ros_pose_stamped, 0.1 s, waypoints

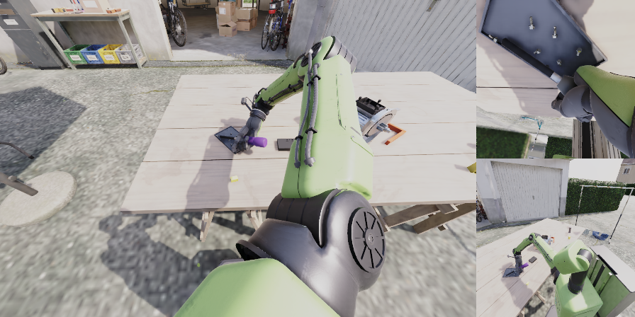R 391 -355 59, -4 99 9, -22 8 -97, 0, tips 19 61 119, 15 66 125, 6 41 74, -9 36 67. Base. Head -48 50. Camera 102 -58 475, 43 -48 -77, -74 -67 0
pose: {position: {x: 0.3908, y: -0.3552, z: 0.0588}, orientation: {x: -0.672, y: 0.058, z: 0.096, w: 0.732}}
gripper: {position: 0.0000}
thumb: {thumb_x: 0.0185, thumb_y: 0.0613, thumb_z: 0.1185}
index: {index_x: 0.0149, index_y: 0.0657, index_z: 0.1252}
middle: {middle_x: 0.0059, middle_y: 0.0415, middle_z: 0.0744}
ring: {ring_x: -0.0094, ring_y: 0.0362, ring_z: 0.0674}
base: {forward: 0.0000, left: 0.0000, turn_left: 0.000}
head: {pan: -0.838, tilt: 0.871}

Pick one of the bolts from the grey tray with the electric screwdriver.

pose: {position: {x: 0.3961, y: -0.3487, z: 0.0605}, orientation: {x: -0.673, y: 0.059, z: 0.097, w: 0.731}}
thumb: {thumb_x: 0.0195, thumb_y: 0.0794, thumb_z: 0.1072}
index: {index_x: 0.0213, index_y: 0.0334, index_z: 0.1100}
middle: {middle_x: 0.0061, middle_y: 0.0419, middle_z: 0.0724}
ring: {ring_x: -0.0097, ring_y: 0.0382, ring_z: 0.0628}
base: {forward: 0.0001, left: 0.0000, turn_left: 0.000}
head: {pan: -0.822, tilt: 0.878}
